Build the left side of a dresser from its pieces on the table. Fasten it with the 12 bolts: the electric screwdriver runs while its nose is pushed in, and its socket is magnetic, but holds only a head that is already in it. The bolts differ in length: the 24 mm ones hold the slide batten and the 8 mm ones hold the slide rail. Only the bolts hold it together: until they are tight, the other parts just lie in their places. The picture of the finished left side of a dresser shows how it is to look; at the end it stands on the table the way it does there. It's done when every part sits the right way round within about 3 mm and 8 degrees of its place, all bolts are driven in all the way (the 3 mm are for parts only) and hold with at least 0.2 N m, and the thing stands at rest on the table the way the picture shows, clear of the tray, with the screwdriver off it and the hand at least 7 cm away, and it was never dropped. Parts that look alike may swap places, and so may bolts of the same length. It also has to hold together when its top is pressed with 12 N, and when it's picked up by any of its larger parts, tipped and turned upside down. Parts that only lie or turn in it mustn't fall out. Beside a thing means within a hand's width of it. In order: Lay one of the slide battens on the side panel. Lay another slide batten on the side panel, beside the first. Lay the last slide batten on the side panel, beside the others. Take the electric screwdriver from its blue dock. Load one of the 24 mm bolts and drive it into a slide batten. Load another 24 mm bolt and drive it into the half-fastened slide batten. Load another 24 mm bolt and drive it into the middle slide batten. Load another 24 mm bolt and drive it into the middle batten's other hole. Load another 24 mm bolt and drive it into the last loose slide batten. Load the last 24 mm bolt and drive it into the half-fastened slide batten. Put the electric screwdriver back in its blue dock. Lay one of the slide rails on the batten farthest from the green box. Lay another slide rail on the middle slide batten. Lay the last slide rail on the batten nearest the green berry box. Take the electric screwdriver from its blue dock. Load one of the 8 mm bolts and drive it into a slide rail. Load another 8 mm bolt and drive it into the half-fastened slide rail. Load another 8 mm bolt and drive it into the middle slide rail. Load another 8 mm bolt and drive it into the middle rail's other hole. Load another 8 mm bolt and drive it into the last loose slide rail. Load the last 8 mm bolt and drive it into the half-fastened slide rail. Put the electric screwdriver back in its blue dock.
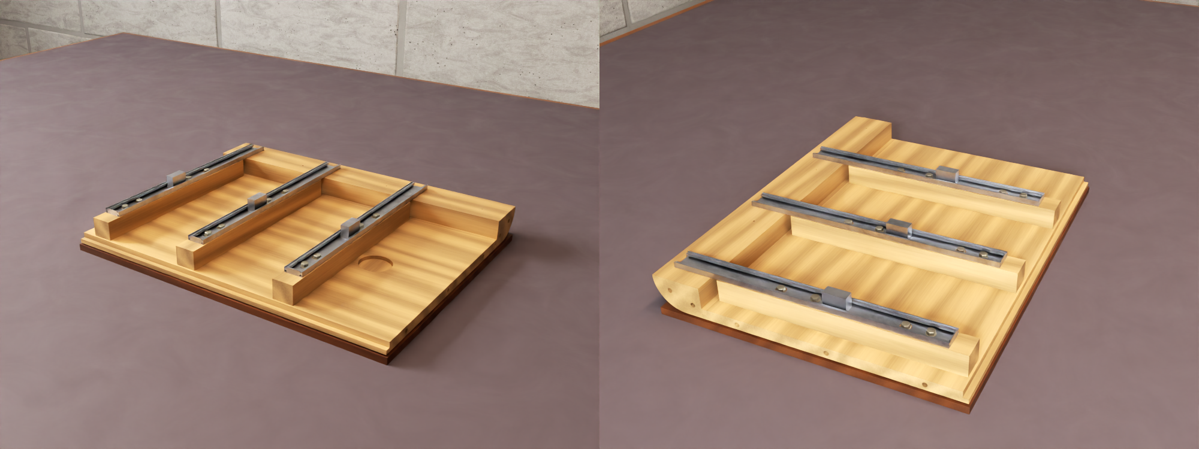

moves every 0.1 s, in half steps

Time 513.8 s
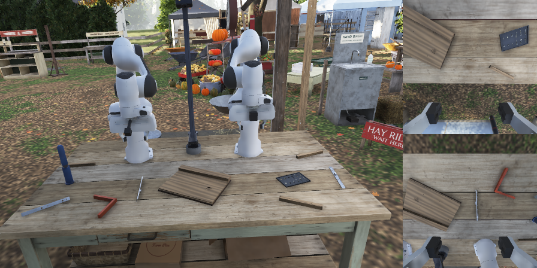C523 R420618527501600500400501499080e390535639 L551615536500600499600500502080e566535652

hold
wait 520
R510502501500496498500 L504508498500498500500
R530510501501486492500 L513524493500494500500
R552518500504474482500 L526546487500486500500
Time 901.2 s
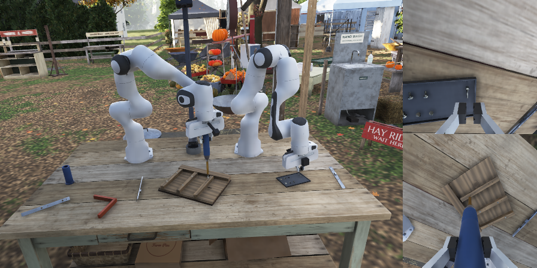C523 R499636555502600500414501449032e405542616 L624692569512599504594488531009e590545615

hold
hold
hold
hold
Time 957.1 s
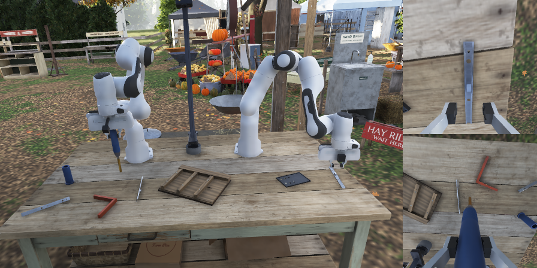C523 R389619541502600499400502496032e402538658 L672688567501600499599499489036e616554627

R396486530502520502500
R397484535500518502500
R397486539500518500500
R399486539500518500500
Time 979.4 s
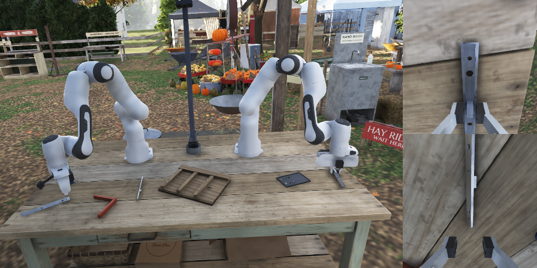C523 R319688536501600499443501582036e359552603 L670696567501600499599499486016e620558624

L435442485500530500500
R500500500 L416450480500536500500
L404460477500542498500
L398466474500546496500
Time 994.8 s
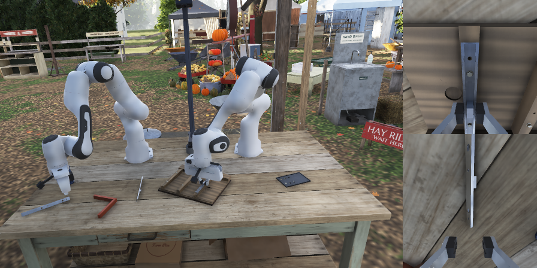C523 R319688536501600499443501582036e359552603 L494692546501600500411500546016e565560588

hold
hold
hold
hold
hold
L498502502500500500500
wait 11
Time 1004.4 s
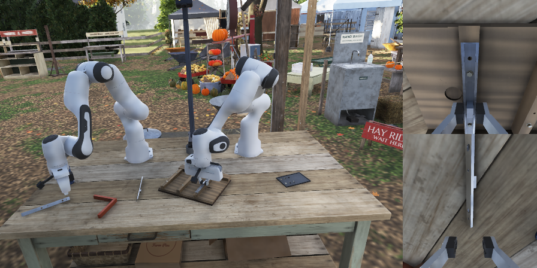C523 R319688536501600499443501582036e359552603 L493692546501600500411500546016e565560588

hold
hold
hold
hold
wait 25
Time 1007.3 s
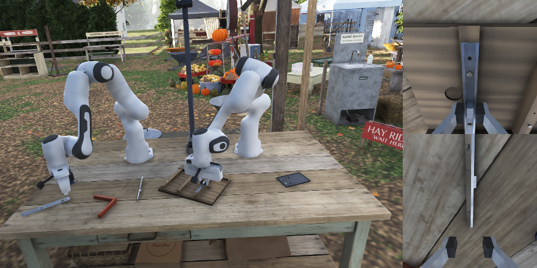C523 R319688536501600499443501582036e359552603 L493692546501600500411500546016e565560588

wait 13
R502510500500500500494 L498502500500500500514
R504530502 L498502500500500500512
R506542503500500500492
R504540502
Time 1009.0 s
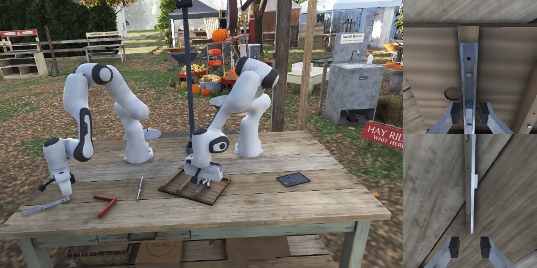C523 R320692537501600499443501582029e357555600 L493692546501600500411500546025e565561587

R500530500
R500524500
R500516498 L500492500
R500510500 L500478500
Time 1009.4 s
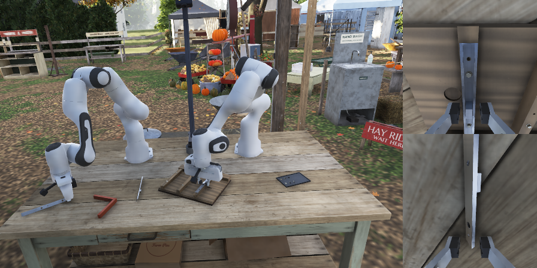C523 R320698537501600499443501582028e355558597 L493692546501600500411500546028e565560588

L498458502498498502500
R500504500 L494438503494492503500
R500502500500500500472 L490434503489478505500
R500502500 L489446505487458507500
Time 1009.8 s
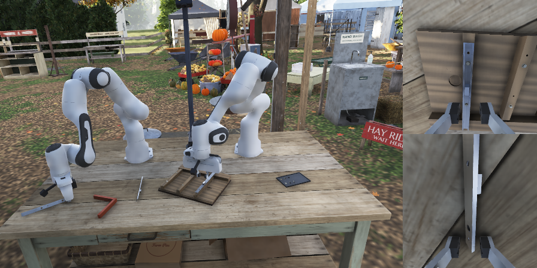C523 R320699537501600499443501582028e355558597 L492680546498600495408500539028e565553596

L491462507489444509500
L489470507489440511500
L489472505488440513500
L489474507490440513500
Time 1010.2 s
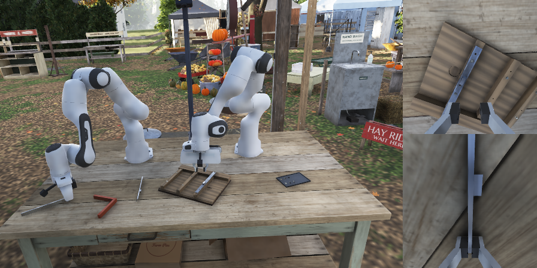C523 R320699537501600499443501582004e355558597 L490674548495599487400496502028e561546606

L491476507490440513500
L489478507492442515500
L489478507492444517500
L491480507492442517500
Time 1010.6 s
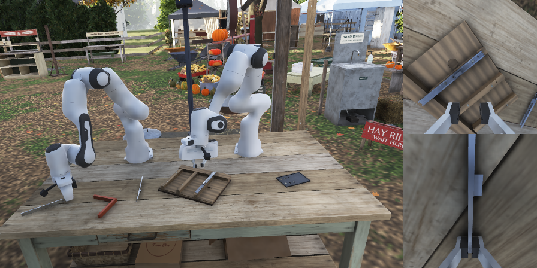C523 R320699537500600499443501582004e355558597 L488668549492597476413482455028e557543614

L491480505494442519500
L491480505496444522500
L491480505496444522500
L489480507495444524500
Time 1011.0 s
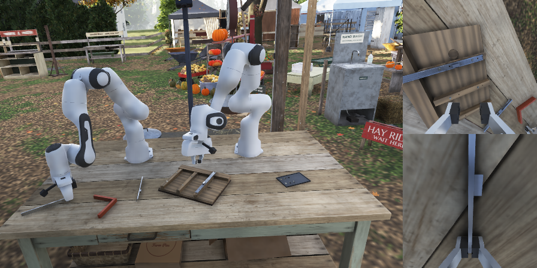C523 R320699537500600499443501582004e355558597 L486664550489595469439469427028e555541620

L491480507497446526500
L493480507499446528500
L493480507501446530500
L493480507503446530500
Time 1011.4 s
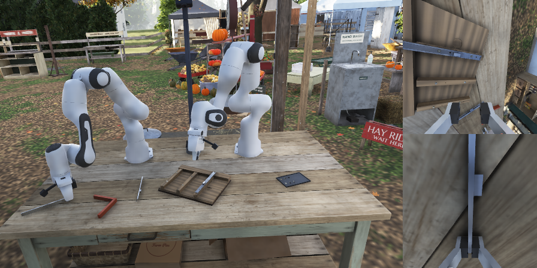C523 R320699537500600499443501582004e355558597 L484659552484591461487459410028e554539625

L493480507503448530500
L493480507503448530500
L495480509504448533500
L495478509506450535500
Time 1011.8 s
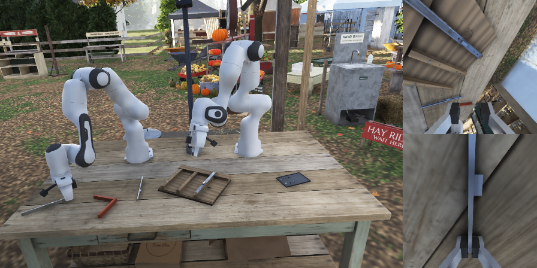C523 R320699537500600499443501582004e355558597 L483654553480588456527462411028e555538629

L497478512506450535500
L499478510508450533500
L499476512508450535500
L500474514508450535500
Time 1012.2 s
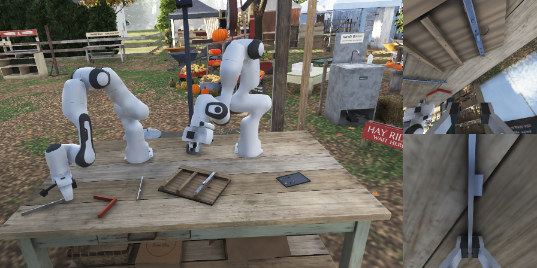C523 R320699537500600499443501582004e355558597 L483649556475584452566478428028e556537635

L502472516511454531500
L504474517513460526500
L501484510510470519500
L496500502505484511500
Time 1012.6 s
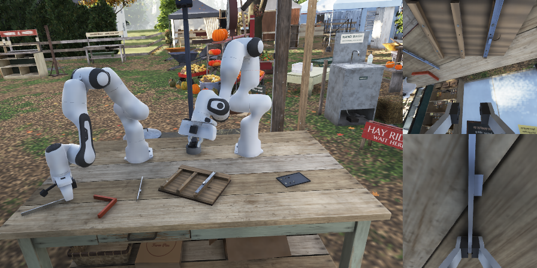C523 R320699537501600499443501582004e355558597 L483644559473582450589502455028e557536643

L494508495
hold
L498502500500500500500
L500502500
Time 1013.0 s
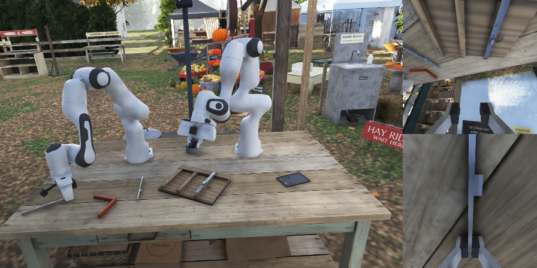C523 R320699537500600499443501582004e355558597 L482645559473582450590504457028e556536641

hold
hold
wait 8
R502492500
R502478500
